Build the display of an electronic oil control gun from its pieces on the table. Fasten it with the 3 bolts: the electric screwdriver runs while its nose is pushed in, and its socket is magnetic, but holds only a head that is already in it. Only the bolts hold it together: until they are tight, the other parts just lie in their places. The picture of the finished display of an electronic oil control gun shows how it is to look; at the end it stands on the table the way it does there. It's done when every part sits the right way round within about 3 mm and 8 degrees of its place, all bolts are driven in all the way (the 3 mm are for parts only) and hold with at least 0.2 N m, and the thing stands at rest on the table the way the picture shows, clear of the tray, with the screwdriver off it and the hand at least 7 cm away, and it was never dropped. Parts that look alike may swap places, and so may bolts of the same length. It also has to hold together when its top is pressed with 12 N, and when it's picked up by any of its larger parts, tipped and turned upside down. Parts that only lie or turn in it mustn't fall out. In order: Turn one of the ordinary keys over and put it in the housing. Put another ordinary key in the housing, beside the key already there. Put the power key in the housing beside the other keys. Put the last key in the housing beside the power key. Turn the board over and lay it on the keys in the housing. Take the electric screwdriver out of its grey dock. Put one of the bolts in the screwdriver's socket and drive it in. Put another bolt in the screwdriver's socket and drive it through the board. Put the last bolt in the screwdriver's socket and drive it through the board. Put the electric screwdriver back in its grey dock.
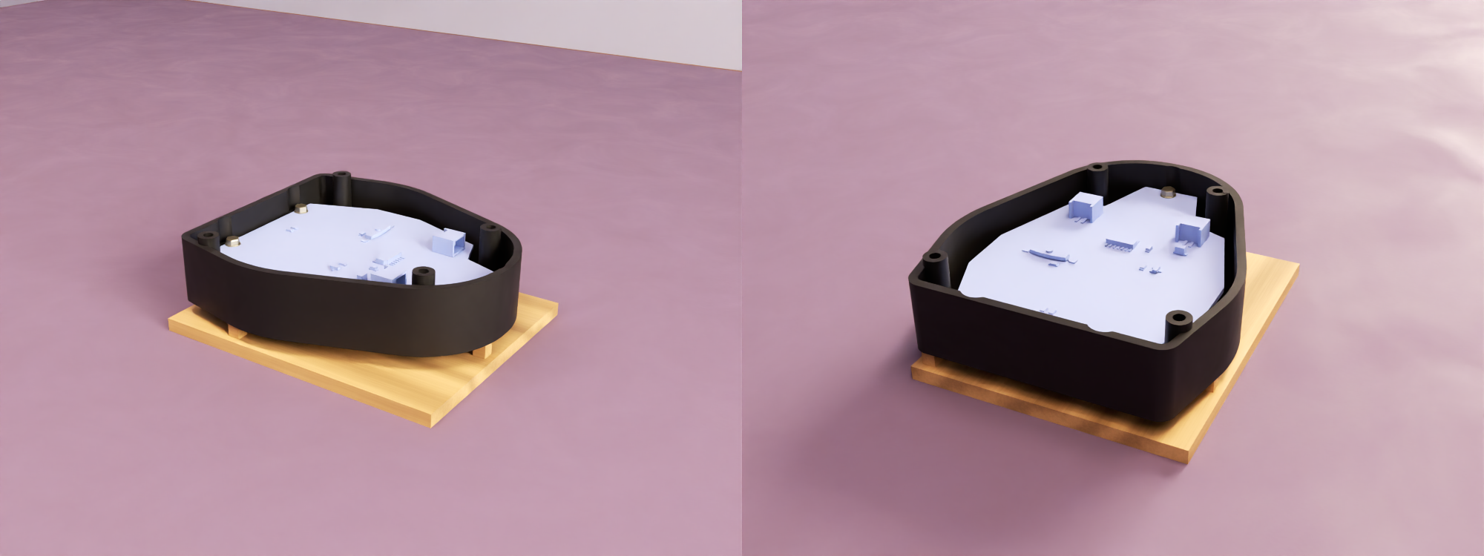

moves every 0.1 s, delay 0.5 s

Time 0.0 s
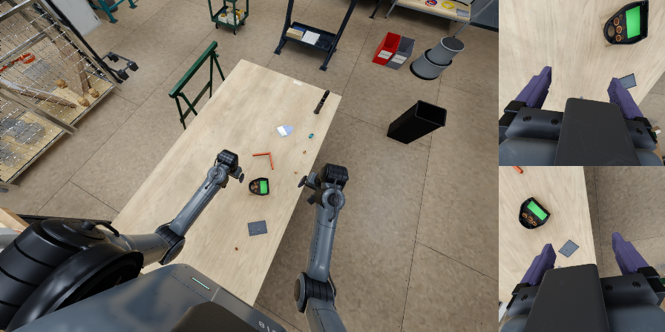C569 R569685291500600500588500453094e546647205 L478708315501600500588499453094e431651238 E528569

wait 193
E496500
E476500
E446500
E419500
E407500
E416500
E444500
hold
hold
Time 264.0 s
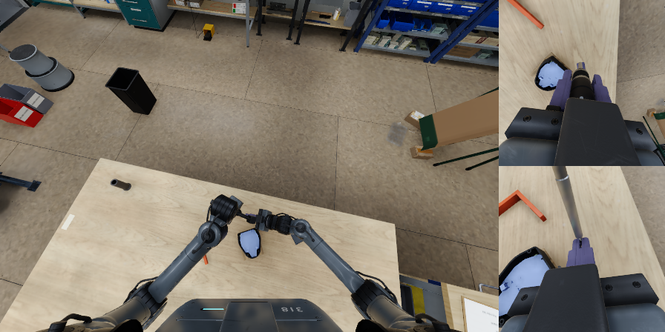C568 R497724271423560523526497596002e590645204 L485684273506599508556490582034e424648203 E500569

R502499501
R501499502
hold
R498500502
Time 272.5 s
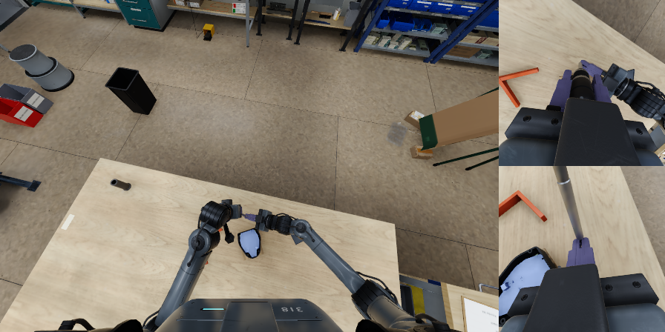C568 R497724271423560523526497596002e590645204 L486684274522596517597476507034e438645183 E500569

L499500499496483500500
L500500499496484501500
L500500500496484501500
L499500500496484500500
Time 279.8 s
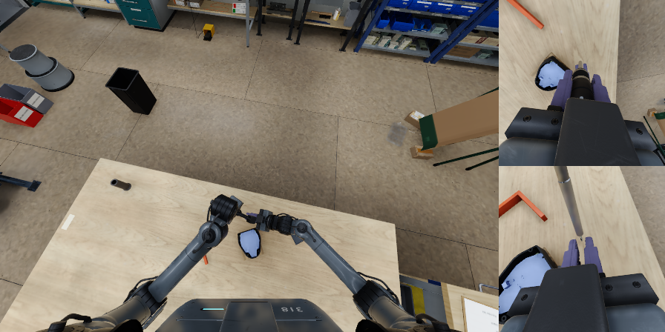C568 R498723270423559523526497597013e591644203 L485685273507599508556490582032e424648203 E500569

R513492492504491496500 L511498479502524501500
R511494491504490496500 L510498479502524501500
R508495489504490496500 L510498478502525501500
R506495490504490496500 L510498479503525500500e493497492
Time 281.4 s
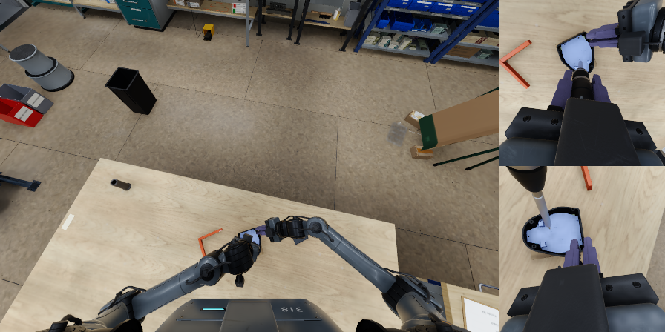C568 R510715252432573496471478593009e608636208 L500683241513599510593491465032e412645199 E500569

R488511487501492499500 L507503485502517501500
R491514491501494499500 L504506490502512501500
R495514495 L503508494501506500500
R498513498 L501508498500503500500
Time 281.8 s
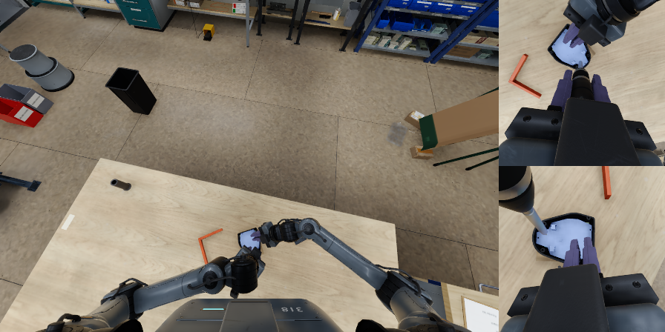C568 R504717245436576489455475586009e605638211 L505683231514598511574497433032e411645204 E500569

R499510500 L501505500
R500506500 L500503500
hold
hold
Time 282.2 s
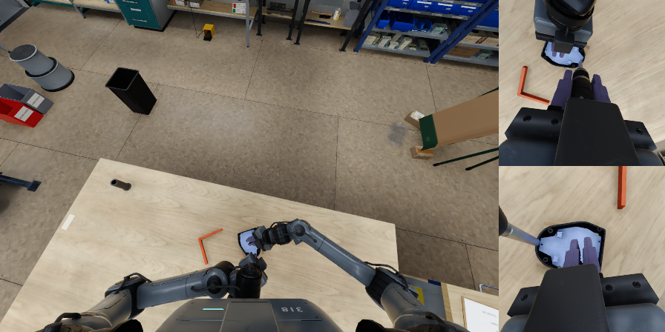C568 R500721241439577484446474580009e600641212 L508685225515598511557500418032e412645208 E500569

R500500500500499500500
hold
L500499500
hold
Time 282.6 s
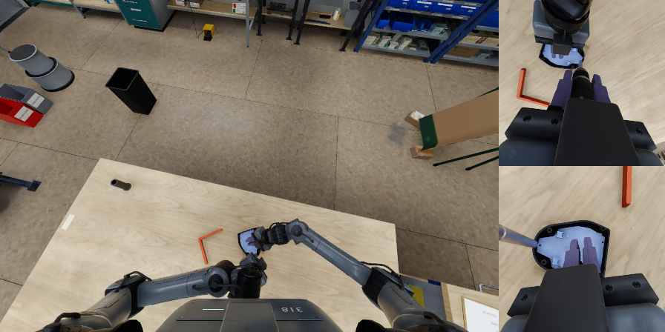C568 R499726240439578484446474580009e598641213 L508688225516598511555500417032e411645209 E500569

hold
hold
hold
hold
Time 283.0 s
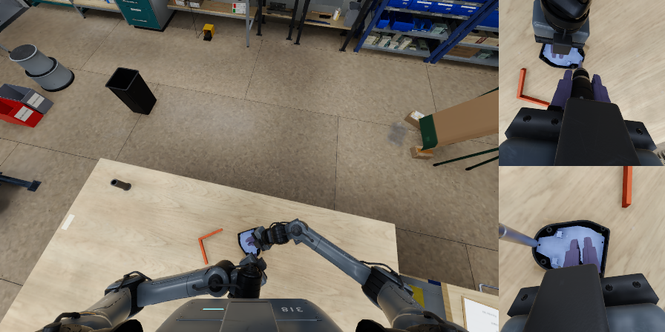C568 R499726240439578483445474580009e598642213 L508688225516598511555500417032e411645209 E500569

hold
hold
hold
hold
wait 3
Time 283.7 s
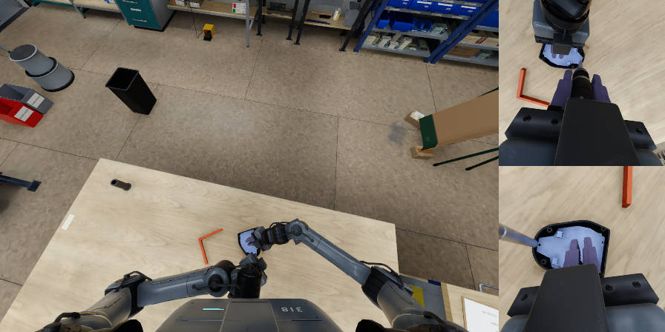C568 R499726240439578483445474580009e598642213 L508688225516598511555500417032e411645209 E500569

hold
hold
hold
hold
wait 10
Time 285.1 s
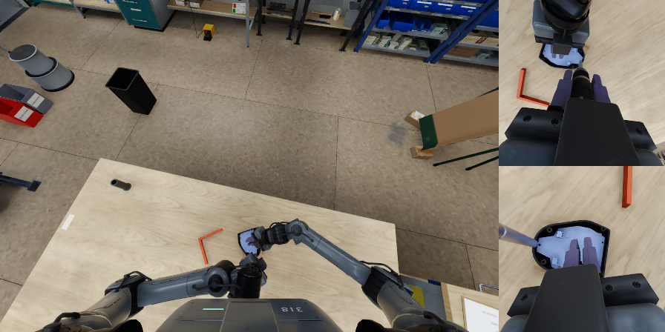C568 R499726240439578483445474580009e598642213 L508688225516598511555500417032e411645209 E500569

hold
hold
hold
hold
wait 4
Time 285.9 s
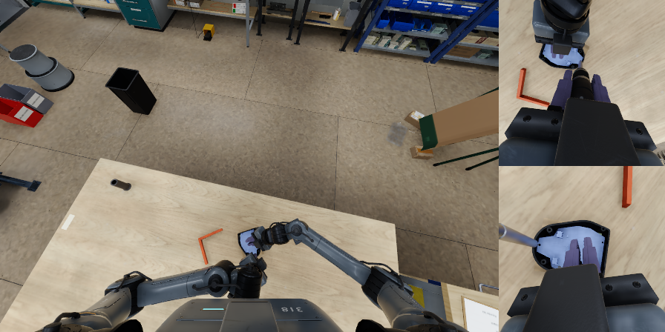C568 R499726240439578483445474580009e598642213 L508688225516598511555500417032e411645209 E500569

hold
hold
hold
hold
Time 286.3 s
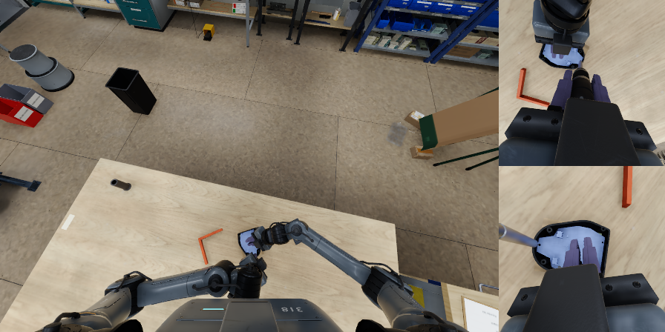C568 R499726240439578483445474580009e598642213 L508688225516598511555500417032e411645209 E500569

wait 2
R501501500 L500501500
R501503500 L500502500
R500505499 L500504500500500501500
R499506499 L500506499
R500507500 L500506499
R500507501 L499505500
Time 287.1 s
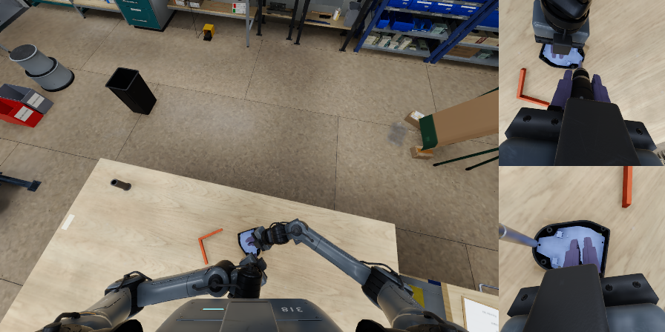C568 R499726240439578483445474580009e598642213 L508688225516598511555500417032e411645209 E500569

R500505500 L500504500
R500503500 L500502500
R501502500 L500501500
hold
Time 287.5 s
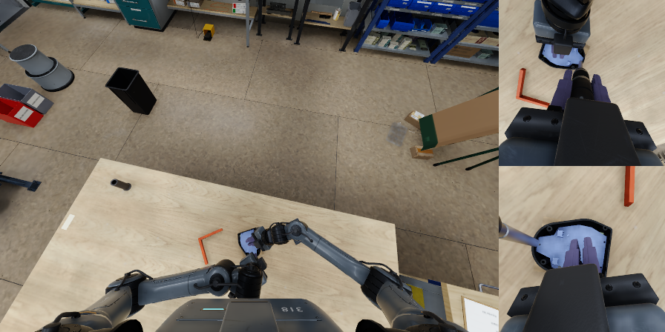C568 R499728240439578483445474580009e597642213 L508690225515598511555501417032e411645210 E500569

hold
L500500500
hold
hold
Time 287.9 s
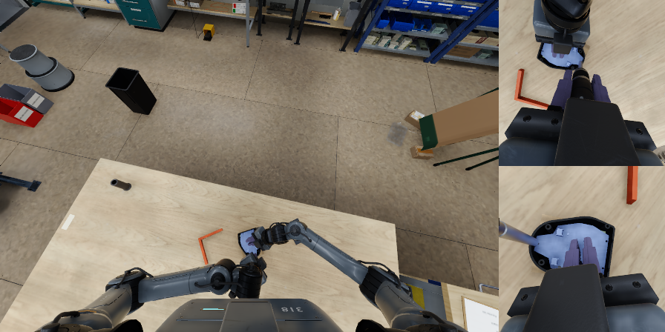C568 R499730240439578483445474580009e597642213 L508692225515598511555501417032e411645212 E500569

hold
hold
hold
hold
hold
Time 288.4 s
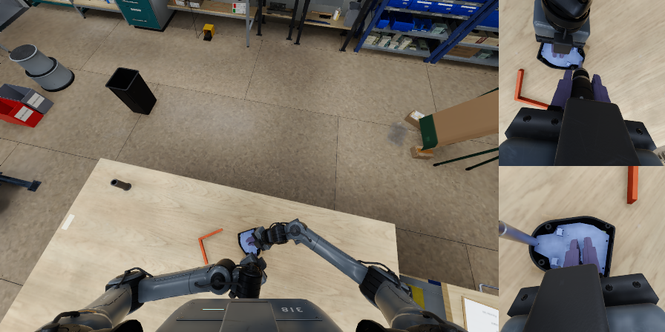C568 R499730240439577483445474580009e597642213 L508692225515598511555501417032e411645212 E500569

hold
hold
hold
hold
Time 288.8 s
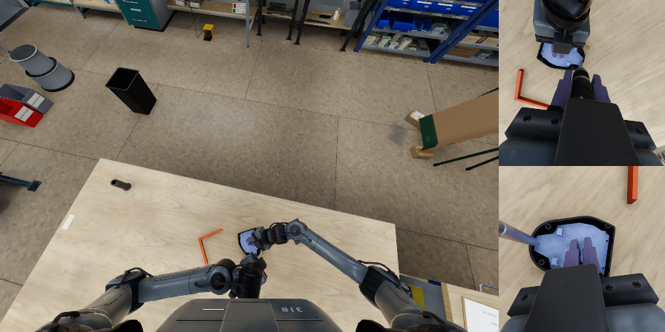C568 R499730240439577483445474580009e597642213 L508692225515598511555501417032e411645212 E500569

L500499500
L500498500
hold
hold
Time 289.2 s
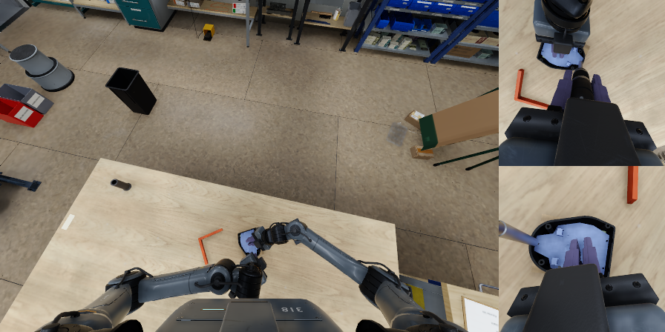C568 R499730240439577483445474580009e597642213 L508692225515598511555501417032e411645212 E500569

L501500499
L501501499
hold
hold
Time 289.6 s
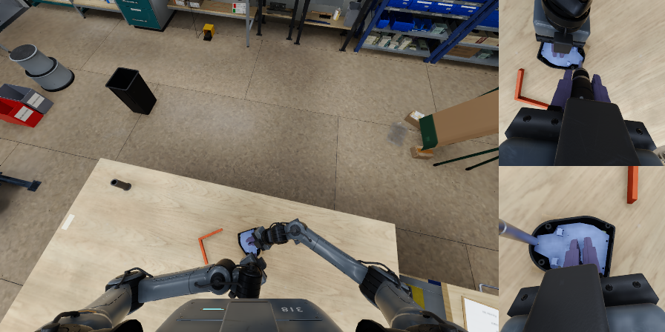C568 R499730240439577483445474580009e597642213 L508692225515598511555501417032e411645211 E500569

hold
hold
hold
hold
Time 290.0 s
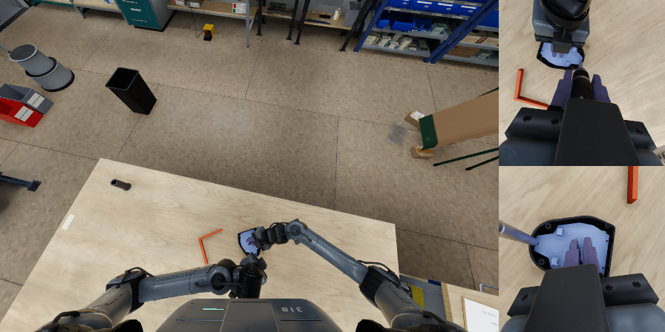C568 R499730240439578483445474580009e597642213 L508692224515598511555501417032e411645212 E500569

hold
hold
hold
hold
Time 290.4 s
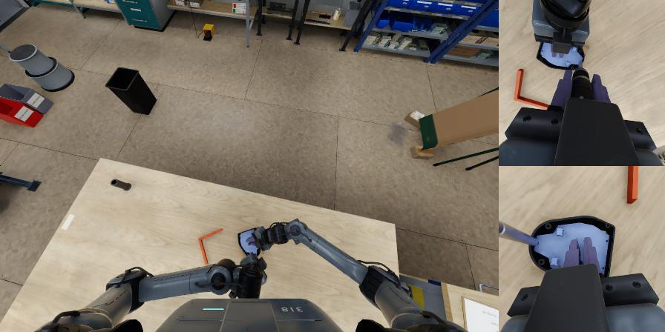C568 R499730240439578483445474580009e597642213 L508692224515598511555501417032e411645212 E500569

hold
hold
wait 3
L500500500
hold
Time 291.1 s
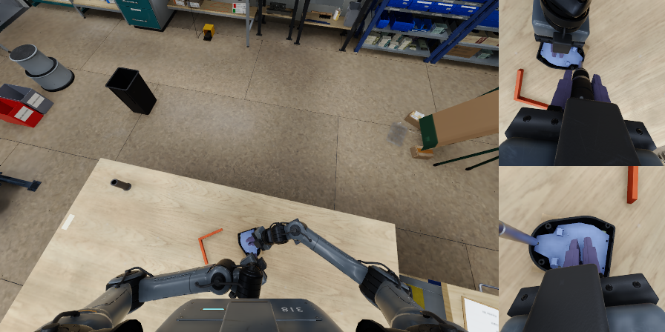C568 R499730240439578483445474580009e597642213 L508692224515598511555501417032e411645212 E500569

L500501500
L500502500
L499504500499500500500
L500504500
L500504499
R500501500 L500503500
R500500500 L500499500
hold
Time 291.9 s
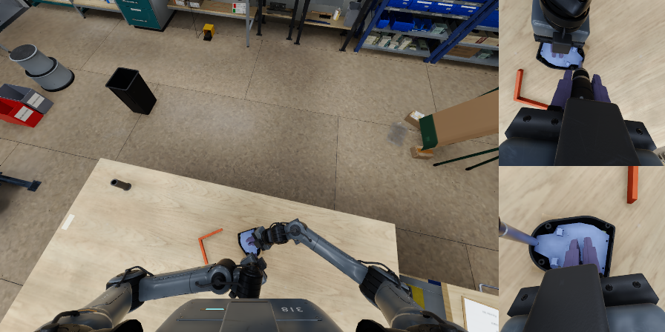C568 R499730240439578483445474580009e597642213 L508693225515598511555501417032e411645213 E500569

hold
hold
hold
hold
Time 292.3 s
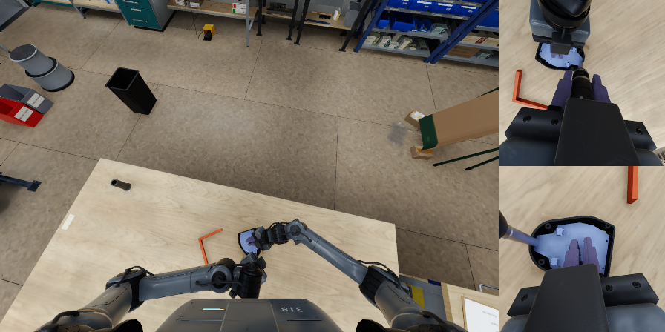C568 R499730240439578483445474580009e597642213 L508694225515598510555500417032e411645212 E500569

hold
hold
hold
hold
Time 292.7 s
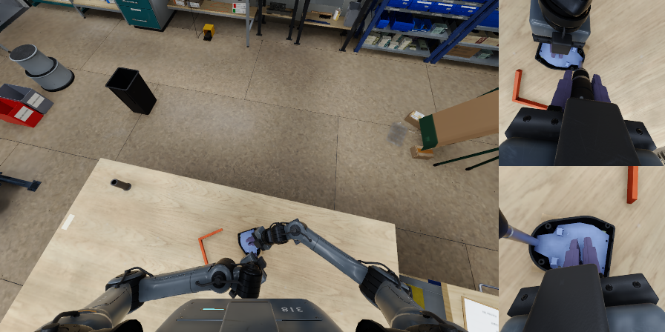C568 R499730240439578483445474580009e597642213 L508694225515598510555500417032e411645213 E500569

hold
hold
hold
hold
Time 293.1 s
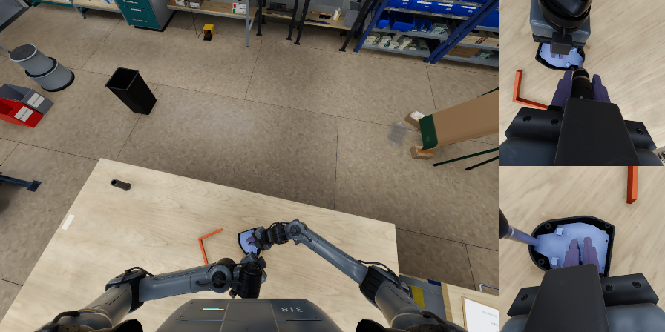C568 R499730240439578483445474580009e597642213 L508694225515598510555500417032e411645212 E500569

hold
hold
hold
hold
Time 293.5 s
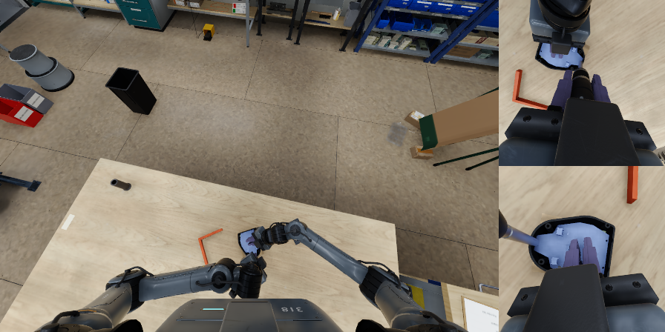C568 R499730240439578483445474580009e597642213 L508694225515598510555500417032e411645212 E500569

hold
hold
hold
hold
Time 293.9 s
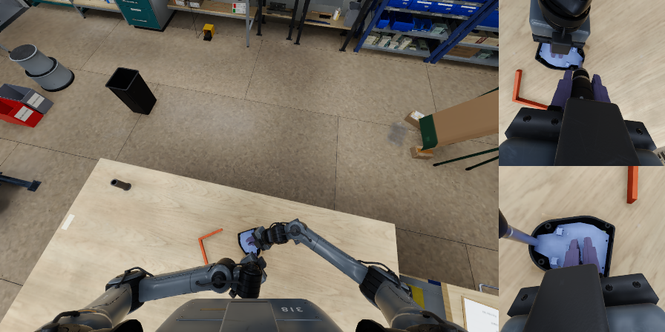C568 R499730240439578483445474580009e597642213 L508694225515598510555500417032e411645212 E500569

hold
hold
hold
hold
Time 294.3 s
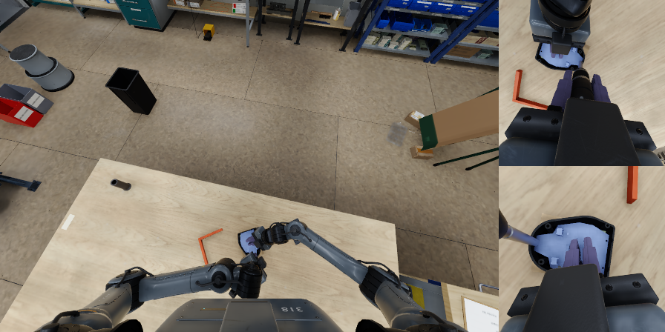C568 R499730240439578483445474580009e597642213 L508694225515598510555500417032e411645212 E500569

hold
hold
hold
hold
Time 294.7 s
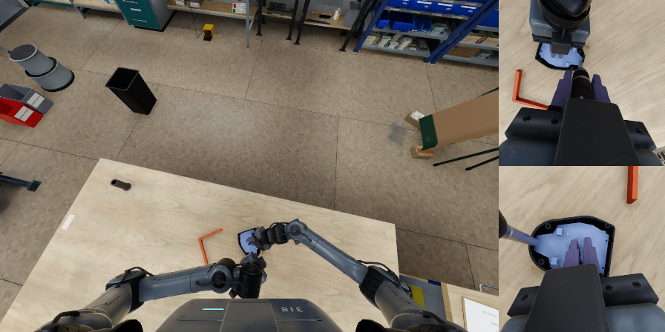C568 R499730240439578483445474580009e597642213 L508694225515598510555500417032e411645212 E500569

hold
hold
hold
hold
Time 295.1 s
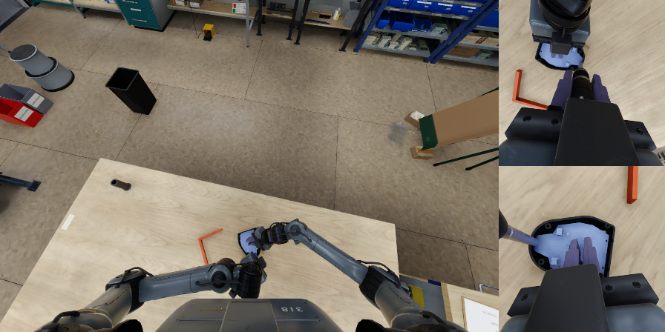C568 R499730240439578483445474580009e597642213 L508694225515598510555500417032e411645212 E500569

hold
hold
hold
hold
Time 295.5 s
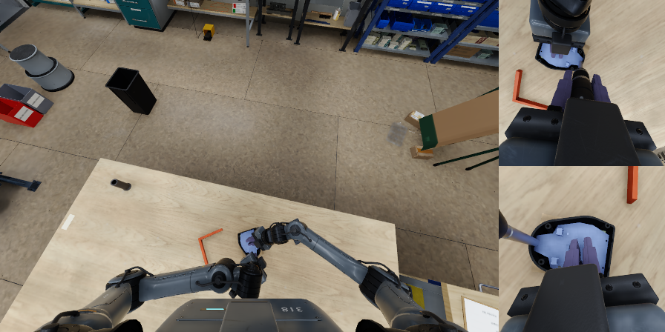C568 R499730240439578483445474580009e597642213 L508694225515598510555500417032e411645212 E500569

hold
hold
hold
hold
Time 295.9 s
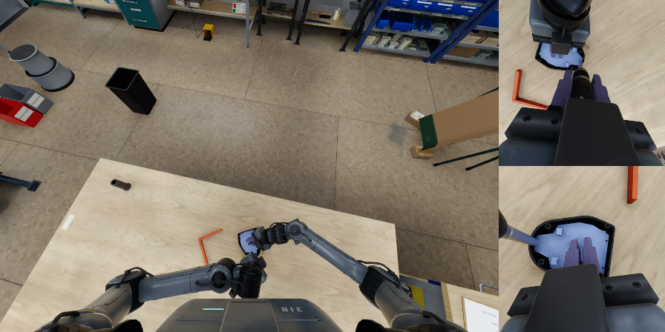C568 R499730240439578483445474580009e597642213 L508694225515598510555500417032e411645212 E500569

hold
hold
hold
hold
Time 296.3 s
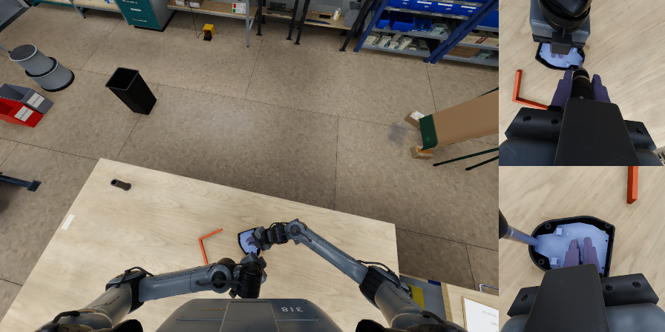C568 R499730240439578483445474580009e597642213 L508694225515598510555500417032e411645212 E500569

hold
L500500499
R500501500 L500501499
L500502500
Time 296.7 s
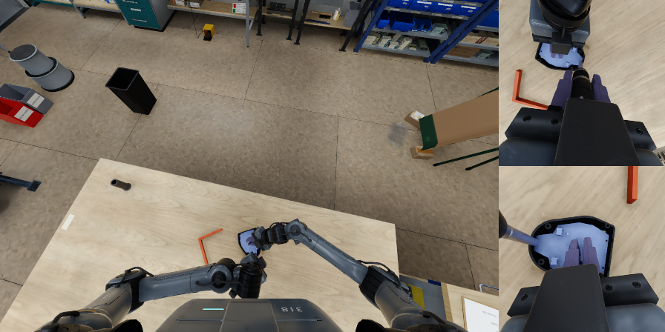C568 R499730240439578483445474580009e597642213 L508694225515598510555500417032e411645212 E500569

R500502500 L500504500
L500504500
R500503500 L499505499
L499505500
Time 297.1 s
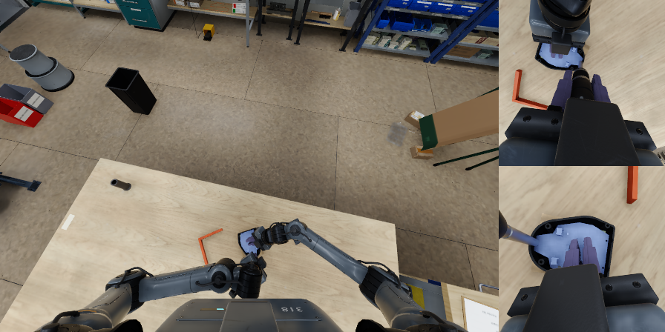C568 R499730240439578483445474580009e597642213 L508694224515598510555500417032e411645212 E500569

hold
L500504500
hold
hold
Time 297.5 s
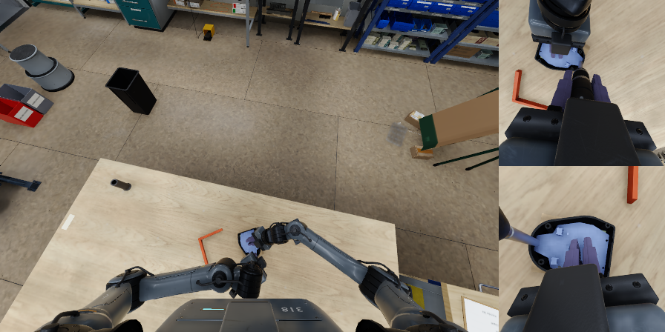C568 R499731240439577483445474580009e596642213 L508695225515598510555500417032e411645213 E500569

hold
hold
L500503500
hold
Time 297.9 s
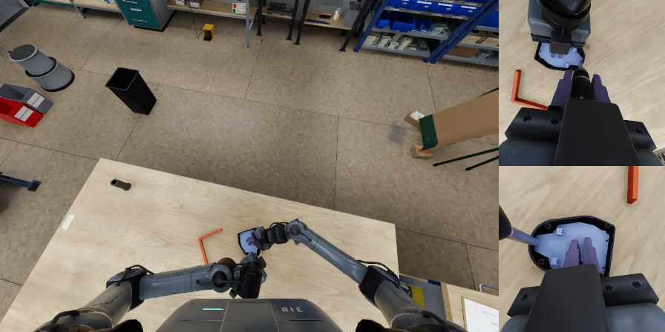C568 R499731240439577483445474580009e596642213 L508696225515598511555501417032e411645214 E500569

hold
hold
L501503501
hold
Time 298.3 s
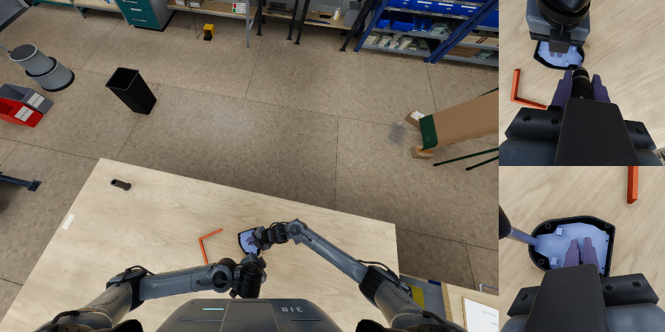C568 R499731240439577483445474580009e596642214 L508696224514598510555501416031e411645214 E500569

hold
hold
L500503501
hold
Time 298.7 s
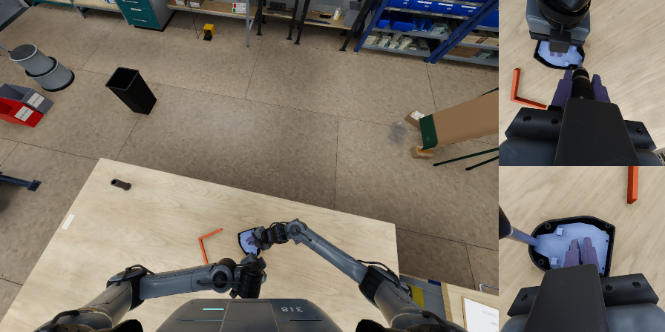C568 R499731240439577483445474580009e596642213 L508696224514598511555501416031e411645215 E500569

hold
L500503500
hold
hold
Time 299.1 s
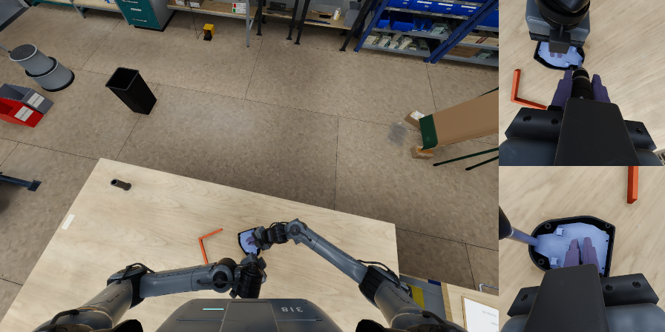C568 R499730240439577483445474580009e596642214 L508696225514598511555501416032e411645214 E500569

L500502501
hold
L500502500
hold
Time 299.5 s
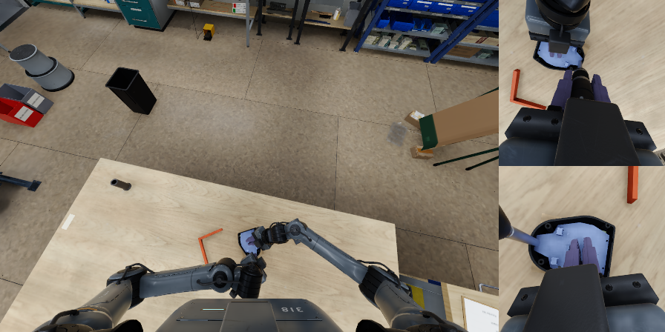C568 R499730240439577483445474580009e596642213 L508696225515598511555501416032e411645215 E500569

L501502500
hold
L500502501
hold
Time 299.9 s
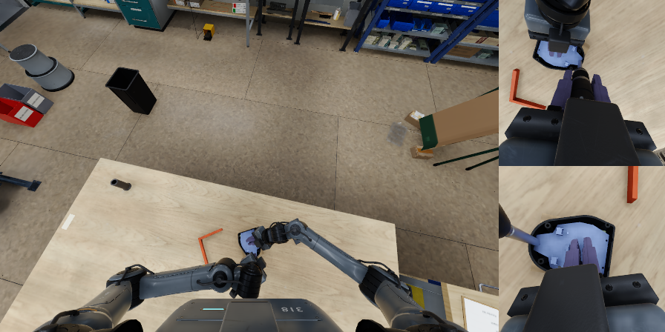C568 R500730240439577483445474580009e597642214 L508697224514598511555501416032e411645215 E500569

L501502501
R499503499
L501502502
hold
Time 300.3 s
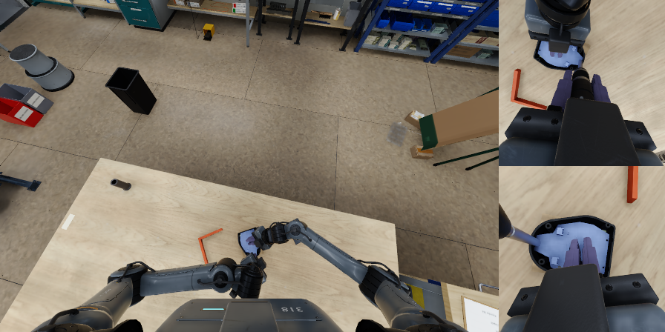C568 R500730240439578483445474580009e597642214 L508697225514598511554501416032e411645216 E500569

hold
hold
hold
hold
